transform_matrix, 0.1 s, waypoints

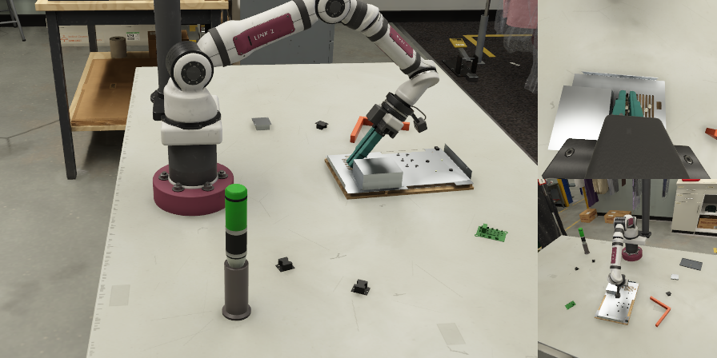R 360 73 793, -58 -4 -81, -7 100 0, 6. Camera 1 -1324 1496, 11 88 -47, 99 -11 2
matrix: -0.812 -0.073 -0.579 0.360 -0.059 0.997 -0.043 0.073 0.581 -0.001 -0.814 0.793; gripper: 0.006

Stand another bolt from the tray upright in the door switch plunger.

matrix: -0.812 -0.073 -0.579 0.360 -0.059 0.997 -0.043 0.073 0.580 -0.001 -0.814 0.794; gripper: 0.003
